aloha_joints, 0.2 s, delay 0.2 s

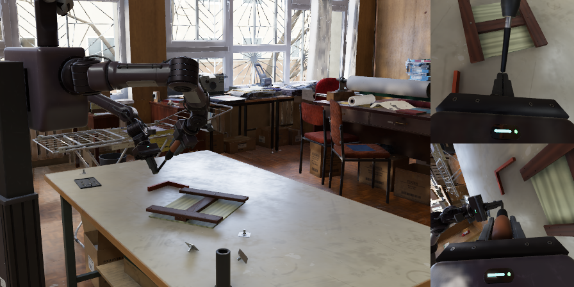R joints 96 57 -118 100 -33 30 -30, 494 -130 233, 1 71 -70, -14 -70 -70, 35. L joints 73 34 -105 85 -35 13 -129, 495 6 113, 0 -62 -78, -100 1 0, 1. Torso joints 805. Base. Camera -688 -1566 651, 68 70 -21, 71 -70 0
[1.282, 0.587, -1.832, 1.485, -0.615, 0.230, -2.259, 0.01, 1.680, 0.998, -2.058, 1.751, -0.569, 0.531, -0.528, 0.31, 0.805, 0.000, 0.000, 0.000]

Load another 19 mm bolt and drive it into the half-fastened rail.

[1.281, 0.589, -1.832, 1.485, -0.612, 0.233, -2.261, 0.00, 1.672, 0.997, -2.047, 1.748, -0.577, 0.529, -0.487, 0.00, 0.805, 0.000, 0.000, 0.000]
